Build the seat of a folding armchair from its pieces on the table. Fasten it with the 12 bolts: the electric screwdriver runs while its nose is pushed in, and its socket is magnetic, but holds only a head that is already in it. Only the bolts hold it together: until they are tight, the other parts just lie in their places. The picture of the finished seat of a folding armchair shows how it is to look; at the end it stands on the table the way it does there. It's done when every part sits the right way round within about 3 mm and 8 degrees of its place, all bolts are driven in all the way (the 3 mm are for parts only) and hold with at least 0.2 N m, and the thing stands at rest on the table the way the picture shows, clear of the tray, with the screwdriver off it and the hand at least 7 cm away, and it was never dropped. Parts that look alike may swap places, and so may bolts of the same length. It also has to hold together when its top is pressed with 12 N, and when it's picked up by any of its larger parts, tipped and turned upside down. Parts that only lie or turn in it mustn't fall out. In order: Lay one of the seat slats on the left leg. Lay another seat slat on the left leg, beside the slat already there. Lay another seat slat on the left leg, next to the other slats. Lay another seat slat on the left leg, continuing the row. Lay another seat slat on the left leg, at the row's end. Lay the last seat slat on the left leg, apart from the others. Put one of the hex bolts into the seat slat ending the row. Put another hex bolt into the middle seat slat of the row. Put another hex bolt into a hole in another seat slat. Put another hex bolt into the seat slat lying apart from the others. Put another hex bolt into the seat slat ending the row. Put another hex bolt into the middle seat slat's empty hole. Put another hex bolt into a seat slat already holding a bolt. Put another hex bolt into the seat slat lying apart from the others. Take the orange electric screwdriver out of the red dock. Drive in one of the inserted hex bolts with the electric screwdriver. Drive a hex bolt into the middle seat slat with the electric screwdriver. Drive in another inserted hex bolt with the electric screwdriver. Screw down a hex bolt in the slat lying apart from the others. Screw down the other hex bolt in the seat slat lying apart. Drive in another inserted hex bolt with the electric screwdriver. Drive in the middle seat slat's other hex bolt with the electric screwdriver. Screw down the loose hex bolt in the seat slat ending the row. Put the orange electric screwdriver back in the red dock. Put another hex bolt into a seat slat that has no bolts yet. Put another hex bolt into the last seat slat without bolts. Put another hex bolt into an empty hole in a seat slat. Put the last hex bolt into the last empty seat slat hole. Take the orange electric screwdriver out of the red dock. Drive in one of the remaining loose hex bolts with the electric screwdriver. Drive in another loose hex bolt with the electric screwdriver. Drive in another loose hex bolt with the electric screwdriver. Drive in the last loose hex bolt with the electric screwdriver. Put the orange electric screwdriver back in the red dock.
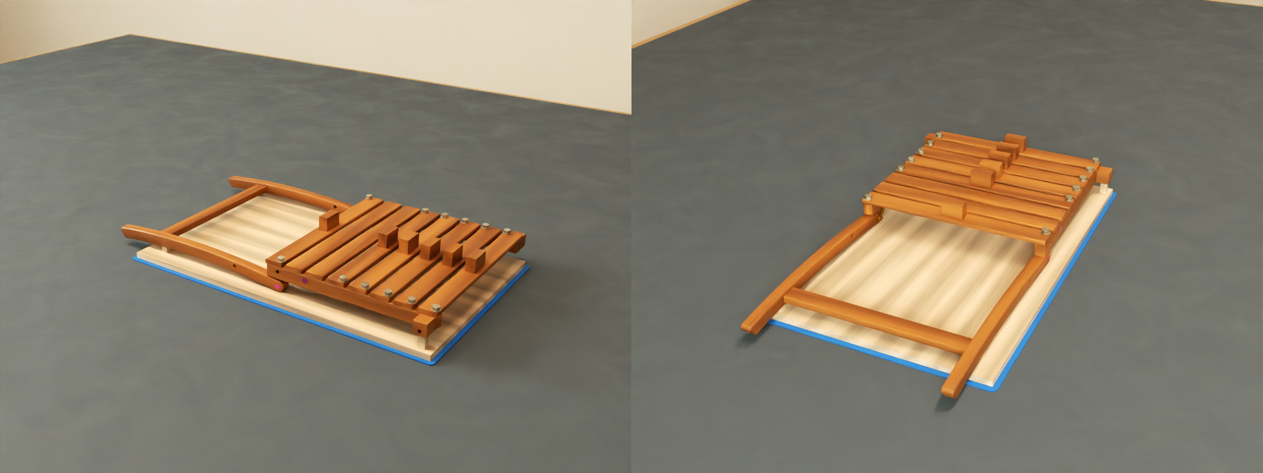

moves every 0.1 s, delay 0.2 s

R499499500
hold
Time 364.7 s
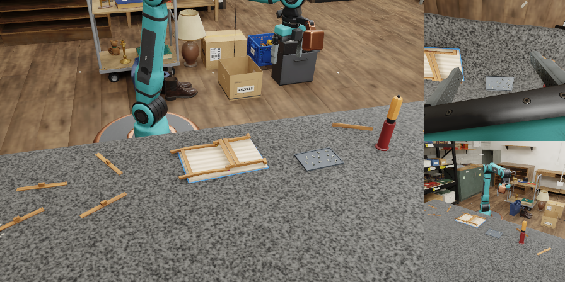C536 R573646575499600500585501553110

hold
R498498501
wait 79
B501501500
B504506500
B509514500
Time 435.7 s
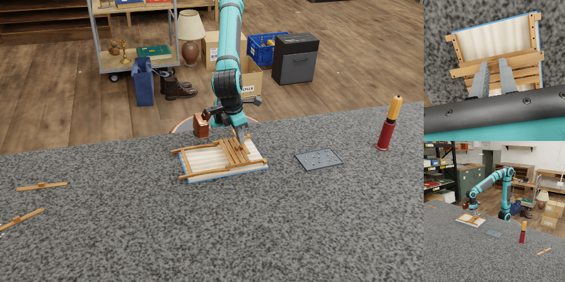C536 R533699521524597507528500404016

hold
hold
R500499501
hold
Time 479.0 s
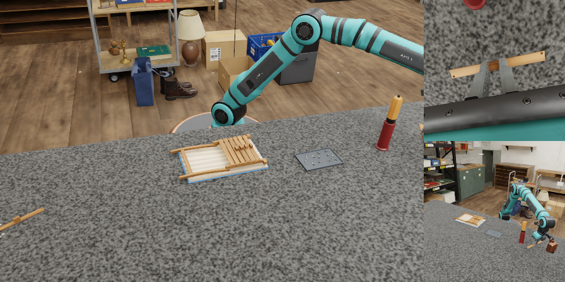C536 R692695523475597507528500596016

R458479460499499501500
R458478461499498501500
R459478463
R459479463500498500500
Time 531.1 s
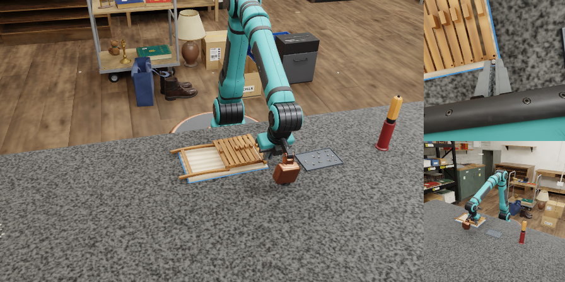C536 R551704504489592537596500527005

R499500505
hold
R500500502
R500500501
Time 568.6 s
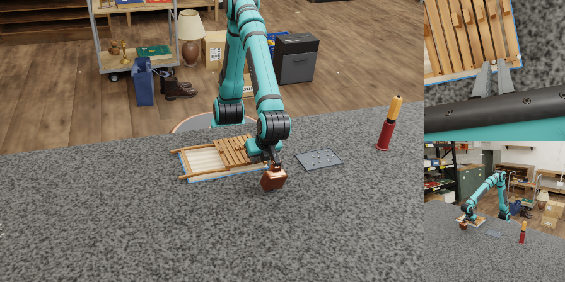C536 R542707503488589543596500527011

R512479496495499498500
R528482500487496496500
R543491505480494494503
R552499510475493492500
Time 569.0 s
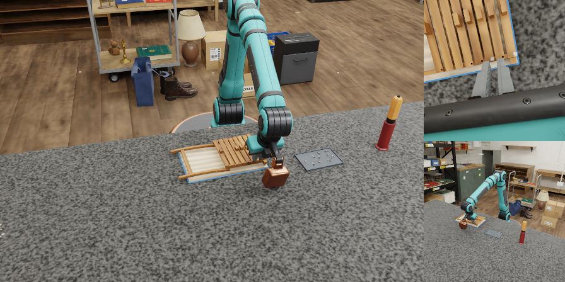C536 R544702501489591540596500528011

R553502511474493490500
R553503511473493489496
R553503512473493488500
R553504513474493488500
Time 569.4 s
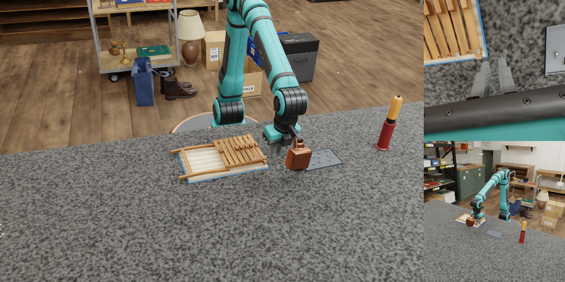C536 R563701504496599509593500537014

R550505512476493488500
R540507510481494490500
R528507507486496492500
R515505504
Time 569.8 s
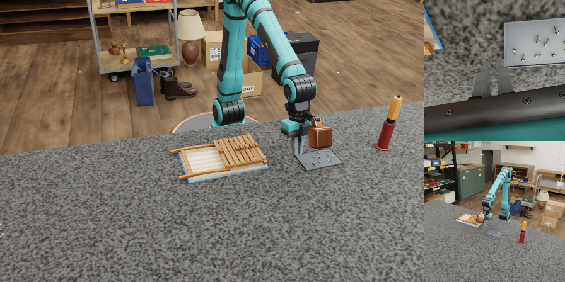C536 R580703507508598481590501544010

R506502502497499497500
hold
R499499501
hold
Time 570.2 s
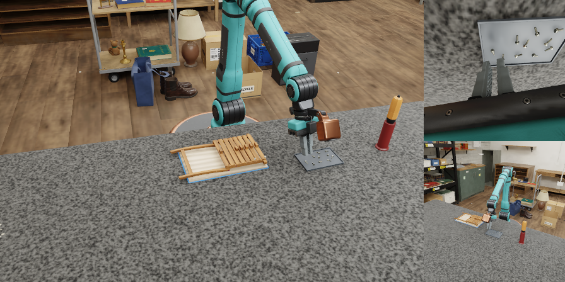C536 R588705509516594470588500548010

hold
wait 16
R500499500499500499500
R501502499495500496500
R501504499491500492500
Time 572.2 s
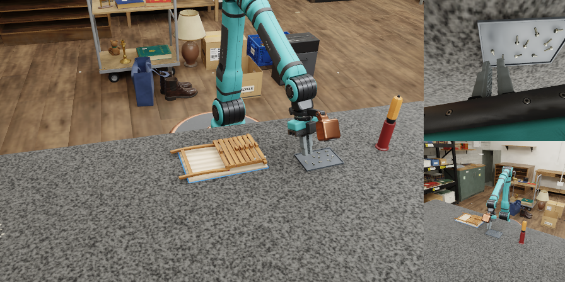C536 R588705509517594469588500548010

R501506499488500490500
R500505499488501489500
R500506500488501489500
R500506500489501489500
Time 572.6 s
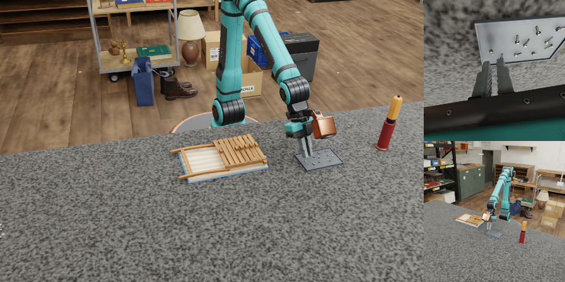C536 R588708508527586458588496548010

R500506500489501489500
R499506499490502491500
R498505500493501494500
R499505501
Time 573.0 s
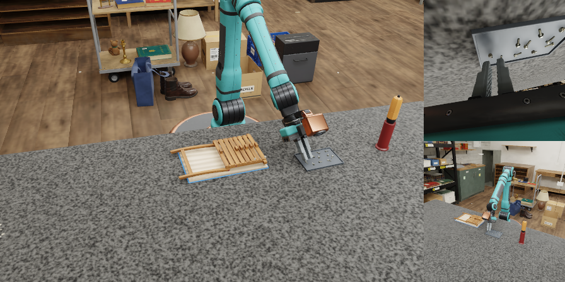C536 R589710508538575446587491548010

R500503501499500499500
R500502500
hold
hold
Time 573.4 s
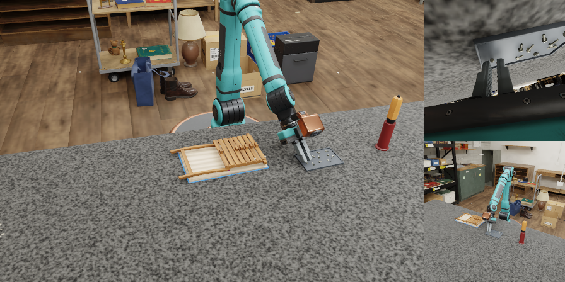C536 R589712508539572443587490548010

R500499501
R500499501500500500490
hold
hold
hold
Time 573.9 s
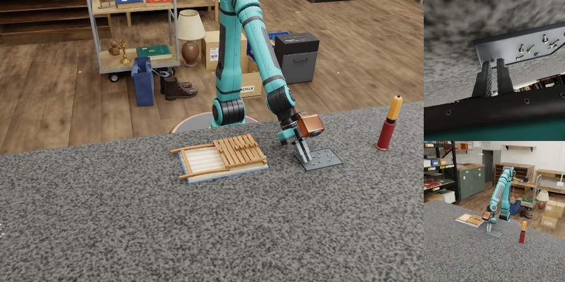C536 R589712508539572443587490548006

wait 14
R500498501
R498489499501500501500
R497477497502500502500
R490474487508500505500
R481480476515501509500
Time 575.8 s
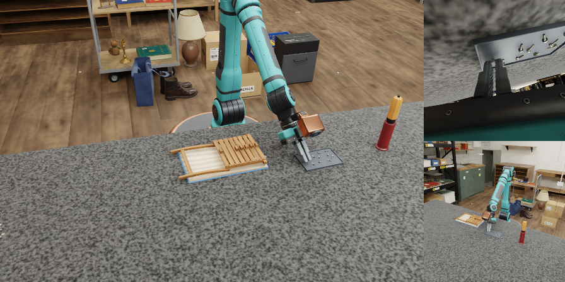C536 R588710507539573444587490548006

R472490466522502513500
R468494461526503516500
R464496462528503517500
R461497466529503517500
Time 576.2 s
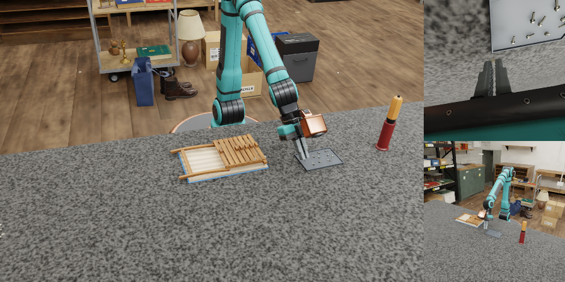C536 R582704500531585457589491545006

R458497477530503516500
R454495490530504516500
R450494504531504516500
R446493515531504515500
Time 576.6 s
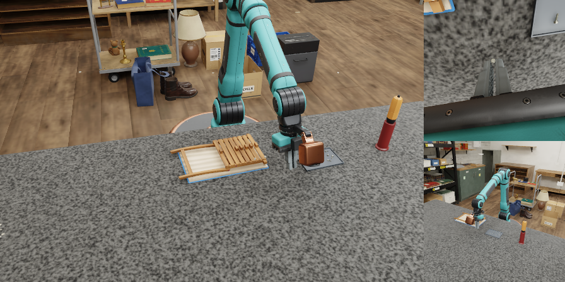C536 R566703487508600496592494538006

R445493521532504514500
R444494524532504513500
R451499522528504511500
R466510516520502508500
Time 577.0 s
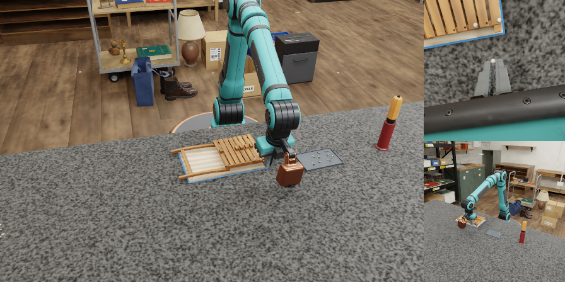C536 R548701491493595529595498531006

R483515510511501504500
R494511505505500502500
R499504503
hold
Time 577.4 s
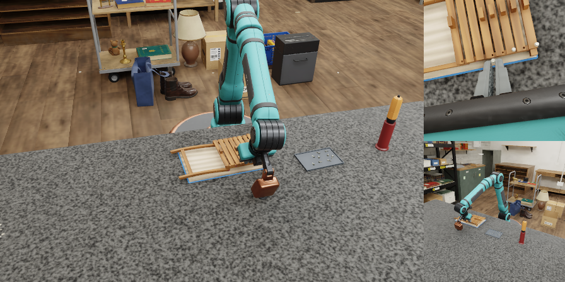C536 R534704497484582555596500527006

hold
R500499501
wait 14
R500499503
R499501507
R499502510
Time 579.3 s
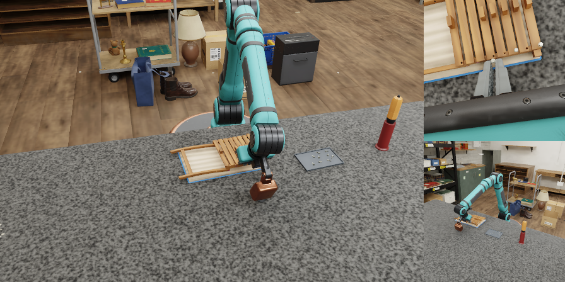C536 R533705497484581556596500527006

R499502508
R499502505
R499502503
hold
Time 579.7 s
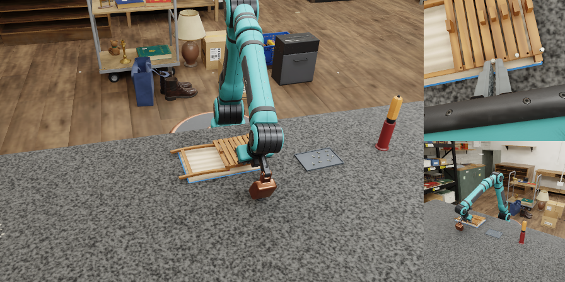C536 R533706500484581556596500527006

R500500501
hold
R501500500
R502500501
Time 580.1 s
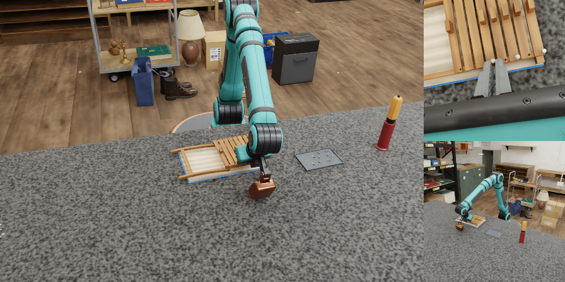C536 R533707500484581556596500527006

hold
R500500502
hold
R498500501
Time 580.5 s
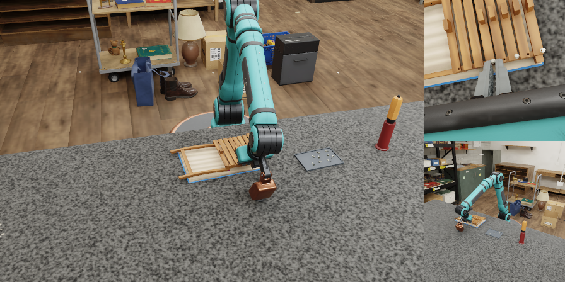C536 R533707500484581556596500527006

hold
R501500501
hold
hold
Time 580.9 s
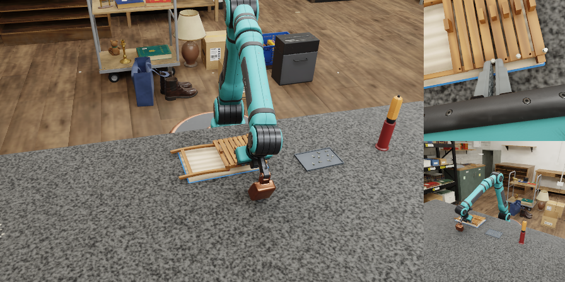C536 R533707500484581556596500527006

R500499501
hold
hold
hold
hold
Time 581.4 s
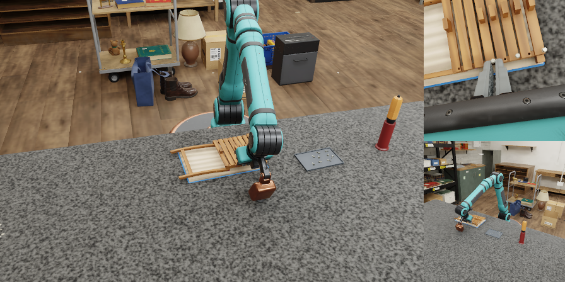C536 R533708500484581556596500527006

hold
hold
R501500501
hold
R501500502
R500499503
R500500502
R499500501
R500500501
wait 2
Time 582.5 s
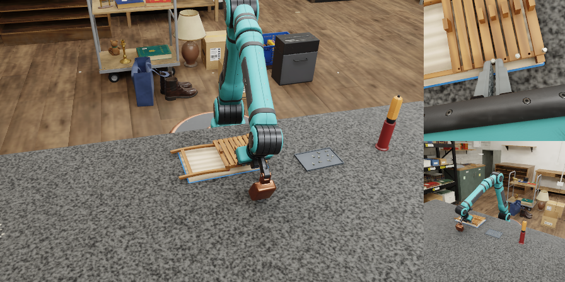C536 R533708500484581556596500527006

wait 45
R500499501499500500515
R501498501499500500505
hold
hold
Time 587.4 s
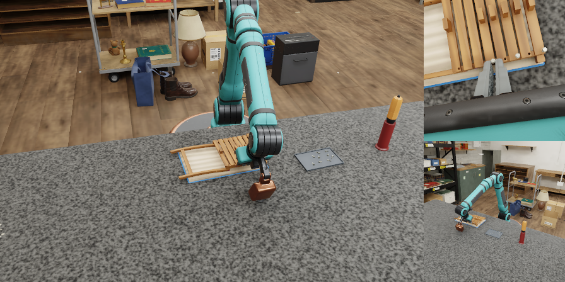C536 R533708500484581556596500527014

hold
R500498501
R500496500
R504488498499499500500
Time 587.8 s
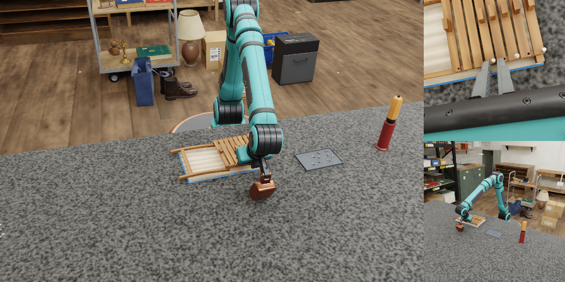C536 R533707500484582556596500527011

R509479495497497499500
R524478498492490497500
R540485502486483494500
R553493507482478492500
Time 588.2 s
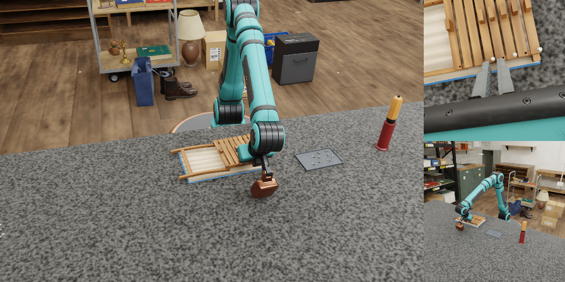C536 R535703498483583553596500530011

R557499509480477490500
R558503511480476488500
R558504512481476486500
R559504512483476484500
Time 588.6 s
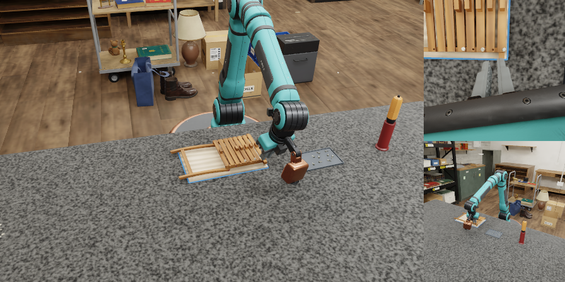C536 R554701500481594528584500555011

R561503512484476483500
R562503513485476482500
R563502514487476481500
R563501515489476479500
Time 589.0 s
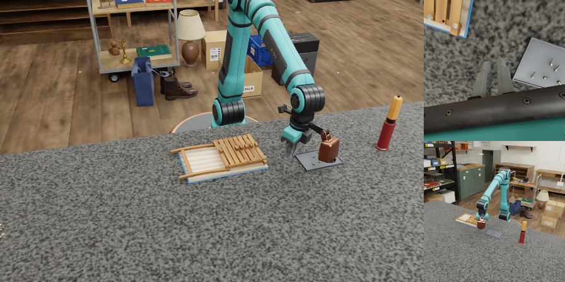C536 R574702504493600506565500576011

R562501515490476479500
R553503513492480481500
R540506510495485485500
R524506505497491490500
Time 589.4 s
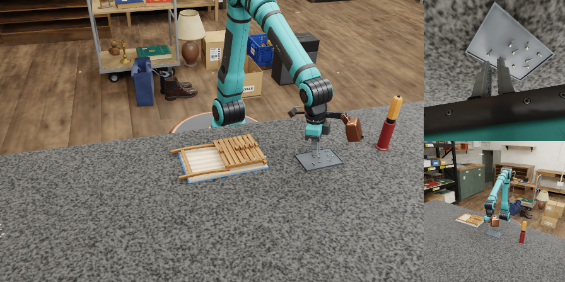C536 R600703509521597491535501594011

hold
hold
R500499501
hold
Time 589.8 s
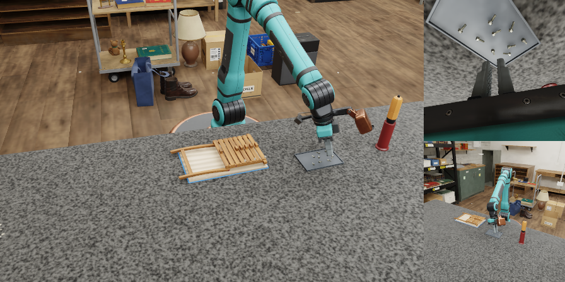C536 R609705511532594491525501597011

hold
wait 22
R500500501499499496500
R500503501498499488500
R500505501496500482500
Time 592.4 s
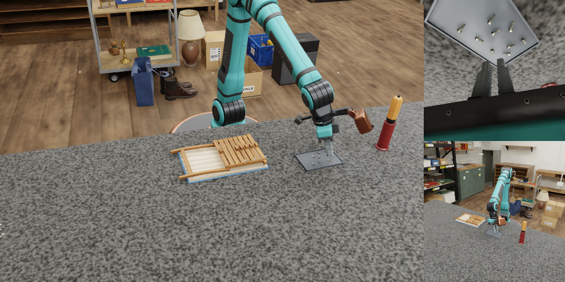C536 R609706511533594491525501597011

R500506500495500480500
R500506500495500480500
R500506500495500480500
R500507501495500479500
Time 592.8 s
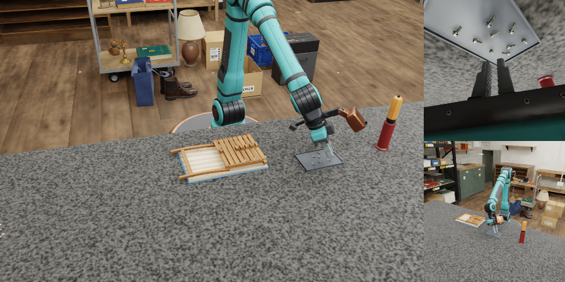C536 R609708511553584487524500597011

R500507501494500479500
R500506500495500483500
R499505499
R500503500
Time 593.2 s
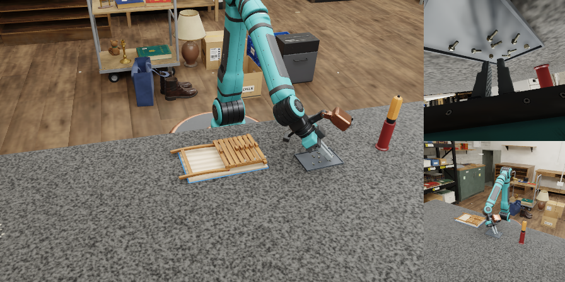C536 R609711511573566482524500597011

R500502501
R500501502
R500500501
R500500501500500500489
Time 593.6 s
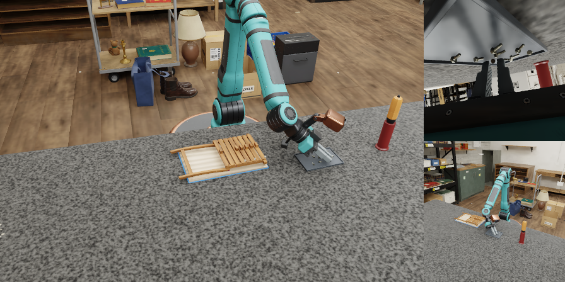C536 R609712511576562481524501597011

hold
hold
hold
hold
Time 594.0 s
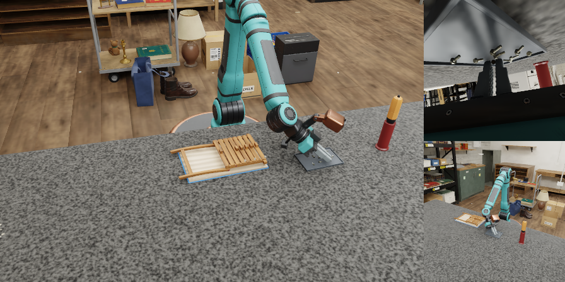C536 R609712511576562481524501597006

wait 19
R499496500500501500500
R496484499501502502500
R486474497502505506500
R467474492504510514500
R448482486507516520500
R438491482510520524500
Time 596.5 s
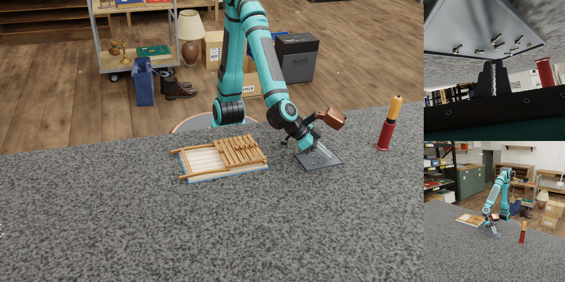C536 R606707510572566479528500596006

R435496482512522526500
R433498484513523526500
R433497487515523525500
R434495489517522524500
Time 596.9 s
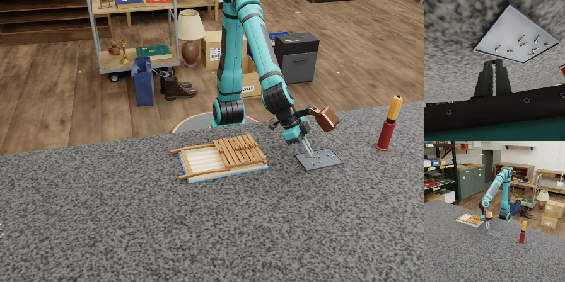C536 R586704505548584475548499588006

R435494490520522523500
R436493490521522521500
R436493490522522519500
R436493490524521518500
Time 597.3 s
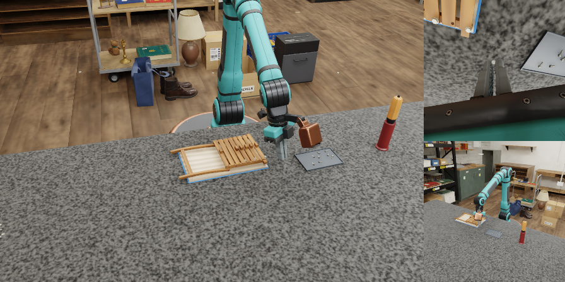C536 R562702500515598486571499570006

R435493490526521516500
R435494490527521514500
R441498492525520512500
R458509495519514508500
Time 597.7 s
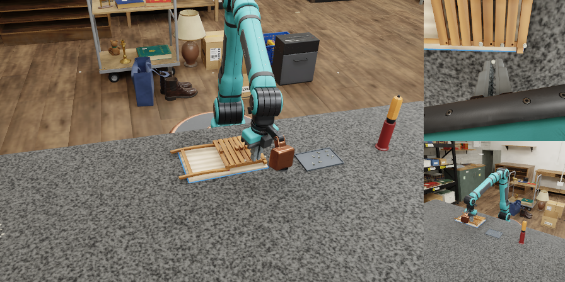C536 R534700496491598520590499544006

R477516498512508505500
R491512501
R497504501
hold
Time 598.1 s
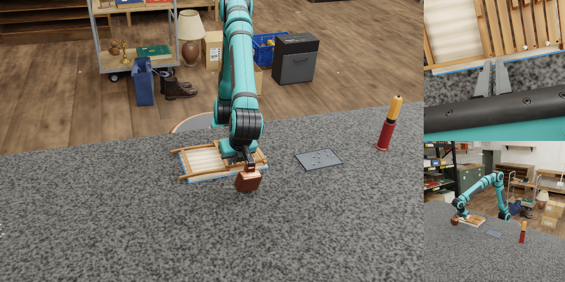C536 R520702494488590542596500528006

hold
hold
hold
hold
hold
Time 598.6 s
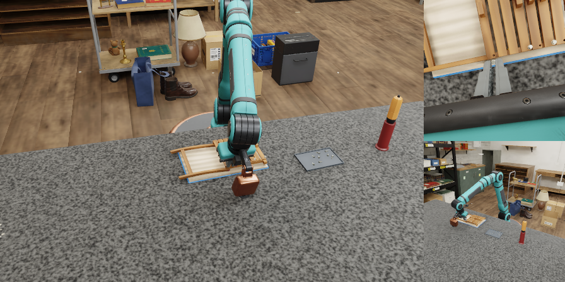C536 R519704493487589543596500528006

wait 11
R500500503
R499500505
R499500507
R499500507
hold
hold
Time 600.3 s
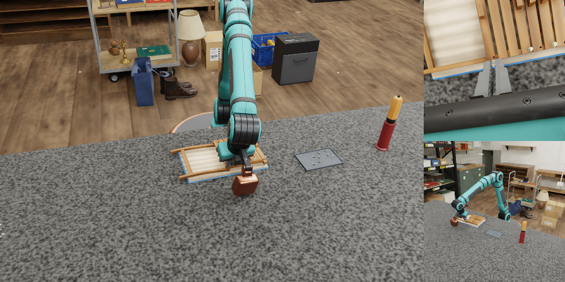C536 R519704495487589543596500528006

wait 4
R500499501
R499500503
R499501504
R500501504
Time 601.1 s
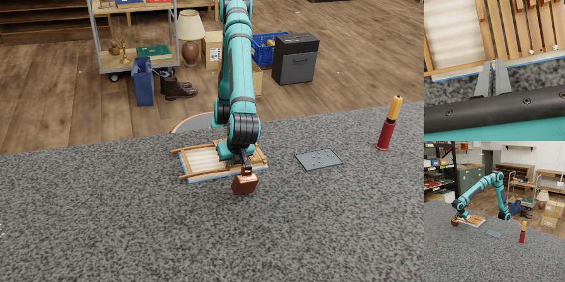C536 R519705496487589543596500528006

R500500503
R500500501
R500500500
hold
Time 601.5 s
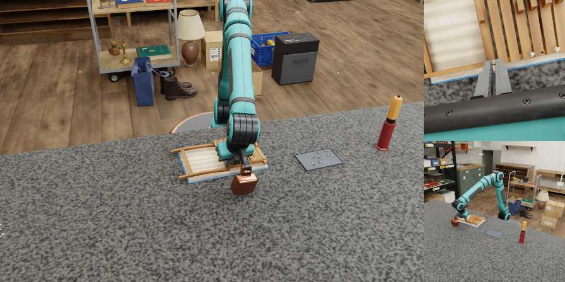C536 R519705496487589543596500528006

R501500501
R501499502
hold
R499499502
